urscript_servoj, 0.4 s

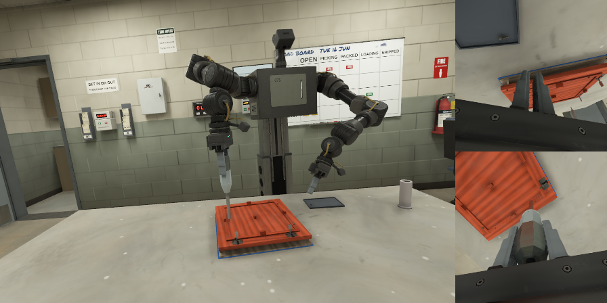R joints 102 42 -126 67 -66 19 53, 595 -476 260, 1 1 -100, 89 -46 0, 34. L joints 59 8 -96 81 -39 -17 30, 473 -97 84, 8 -56 -82, 88 -35 32, 7. Torso joints 851. Base. Camera 1255 -586 428, -97 18 -16, 20 98 -9
servoj([1.7716, 0.7381, -2.1980, 1.1656, -1.1540, 0.3356, 0.9255]) # right
rq_move(176) # right
servoj([1.0370, 0.1429, -1.6693, 1.4124, -0.6823, -0.2967, 0.5188]) # left
rq_move(239) # left
set_torso([0.851])
set_base([0.000, 0.000, 0.0000])

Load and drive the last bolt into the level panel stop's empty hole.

servoj([1.6995, 0.7326, -2.1851, 1.0812, -1.1226, 0.3299, 0.8708]) # right
rq_move(199) # right
servoj([1.0106, -0.0044, -1.4940, 1.2858, -1.1069, -0.4784, 1.3539]) # left
rq_move(235) # left
set_base([0.000, 0.000, -0.0002])
